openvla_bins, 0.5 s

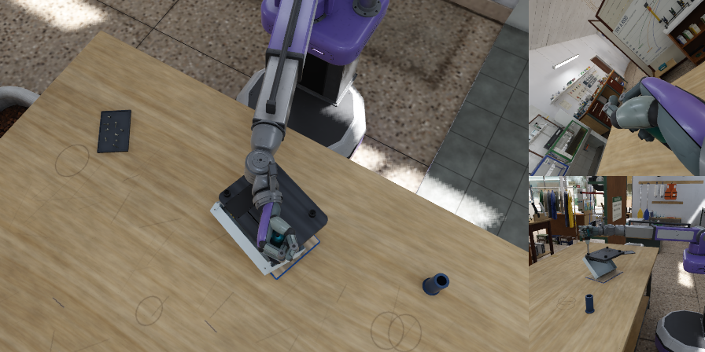R 73 169 966, 77 57 -27, -63 71 -30, 0, tips 37 65 101, 19 32 74, 6 29 74, -8 25 70, -21 28 72. Base. Camera 1300, -2 -39 -92

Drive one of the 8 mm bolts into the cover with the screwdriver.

126 124 120 128 128 128 0 128 128 128 128 128 128 129 127 128 127 128 129 128 128 128 128 128 128
